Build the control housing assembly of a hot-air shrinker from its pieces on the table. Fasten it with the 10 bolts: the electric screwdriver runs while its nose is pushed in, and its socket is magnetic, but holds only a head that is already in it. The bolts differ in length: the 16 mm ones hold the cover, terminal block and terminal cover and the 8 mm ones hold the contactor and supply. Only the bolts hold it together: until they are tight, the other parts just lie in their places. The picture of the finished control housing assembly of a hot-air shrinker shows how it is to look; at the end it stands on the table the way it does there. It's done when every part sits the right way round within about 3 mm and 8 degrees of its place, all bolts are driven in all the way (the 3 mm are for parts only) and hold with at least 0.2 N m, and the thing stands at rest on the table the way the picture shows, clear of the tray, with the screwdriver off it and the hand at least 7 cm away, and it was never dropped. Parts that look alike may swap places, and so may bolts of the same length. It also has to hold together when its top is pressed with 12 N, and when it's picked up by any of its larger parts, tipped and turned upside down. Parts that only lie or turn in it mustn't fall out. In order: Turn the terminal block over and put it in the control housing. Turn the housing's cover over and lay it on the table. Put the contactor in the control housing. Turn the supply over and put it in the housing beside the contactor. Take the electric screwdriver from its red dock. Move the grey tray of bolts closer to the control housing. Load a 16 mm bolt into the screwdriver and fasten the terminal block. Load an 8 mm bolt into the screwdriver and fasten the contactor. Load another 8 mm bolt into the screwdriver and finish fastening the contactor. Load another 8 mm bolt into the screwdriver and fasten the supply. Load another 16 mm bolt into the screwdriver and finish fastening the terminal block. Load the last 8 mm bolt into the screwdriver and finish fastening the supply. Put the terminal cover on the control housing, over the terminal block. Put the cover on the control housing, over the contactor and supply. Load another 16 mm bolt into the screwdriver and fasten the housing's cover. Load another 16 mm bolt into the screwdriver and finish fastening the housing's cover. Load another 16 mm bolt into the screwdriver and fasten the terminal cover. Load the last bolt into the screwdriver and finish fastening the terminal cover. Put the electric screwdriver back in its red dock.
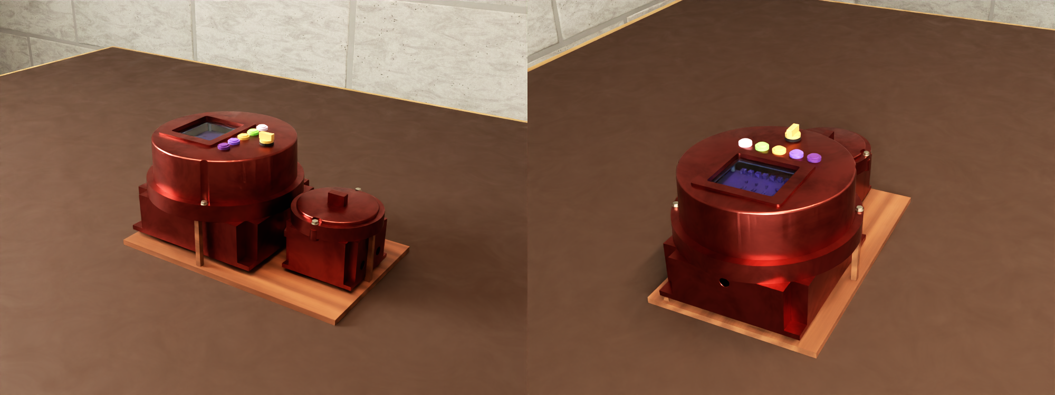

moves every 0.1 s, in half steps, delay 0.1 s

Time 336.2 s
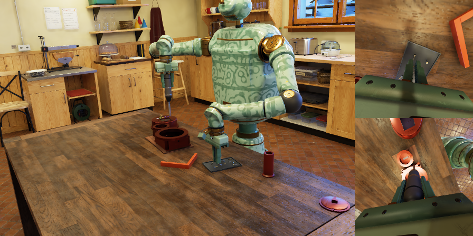C517 R483587662500600500597500524036e468545731 L532652564501600501456499590007e602585547

L500514497
L500518497
L500516497499500502500
L501512498
L501508498
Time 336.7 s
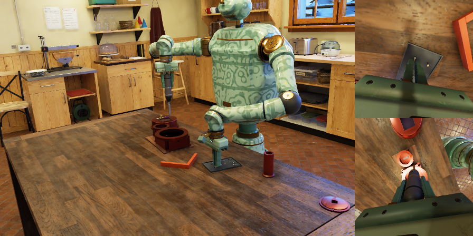C517 R483587662500600500597500524036e468545731 L532656563500600501456499590007e601587548

L502506501
L502504501
L502504501
L502504501
hold
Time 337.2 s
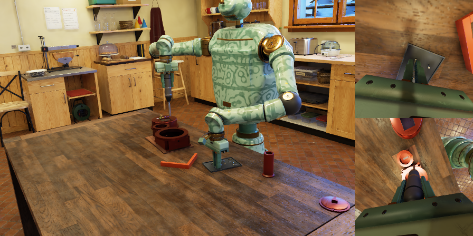C517 R483587662500600500597500524036e468545731 L532658563500600501456500590007e601587549

hold
hold
hold
hold
hold
L500500500
L500498500
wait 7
L502500501500500500493
hold
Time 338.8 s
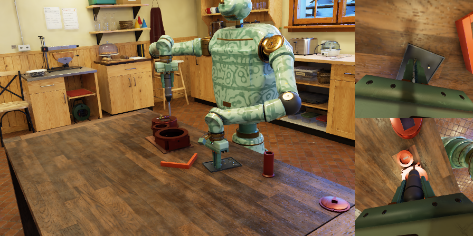C517 R483587662500600500597500524036e468545731 L532657563500600501456500590007e601587549

hold
hold
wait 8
R504496495 L500492500
R509494489 L500480500
R511494483 L500470503500488500500
